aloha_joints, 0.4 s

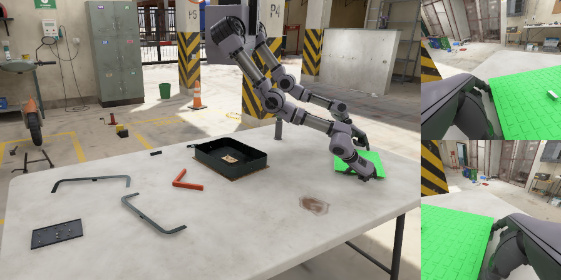R joints 33 -1 41 31 -39 -3, 641 -167 12, 0 49 -87, 100 -8 -4, 74, tips 13 -15 121, 26 105 124, 5 44 74, -11 40 66, -27 38 59. L joints 33 -4 41 27 -37 0, 643 133 13, 1 -50 -87, -100 -9 3, 71, tips 14 13 122, 25 -101 126, 5 -44 75, -11 -40 66, -27 -38 60. Torso joints 532. Base. Camera 457 -1492 641, -33 87 -37, 93 36 -1
[0.575, -0.075, 0.714, 0.472, -0.639, 0.008, 0.74, 0.014, 0.013, 0.122, 0.025, -0.101, 0.126, 0.005, -0.044, 0.075, -0.011, -0.040, 0.066, -0.027, -0.038, 0.060, 0.580, -0.016, 0.718, 0.536, -0.682, -0.048, 0.77, 0.013, -0.015, 0.121, 0.026, 0.105, 0.124, 0.005, 0.044, 0.074, -0.011, 0.040, 0.066, -0.027, 0.038, 0.059, 0.532, 0.000, 0.000, 0.000]

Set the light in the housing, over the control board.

[0.578, -0.083, 0.704, 0.476, -0.647, 0.001, 0.57, 0.020, 0.009, 0.124, 0.024, -0.090, 0.128, 0.005, -0.043, 0.075, -0.011, -0.040, 0.066, -0.027, -0.038, 0.061, 0.584, -0.025, 0.710, 0.535, -0.686, -0.047, 0.79, 0.022, -0.017, 0.121, 0.026, 0.105, 0.124, 0.005, 0.044, 0.075, -0.012, 0.040, 0.065, -0.027, 0.038, 0.059, 0.534, 0.000, 0.000, 0.000]
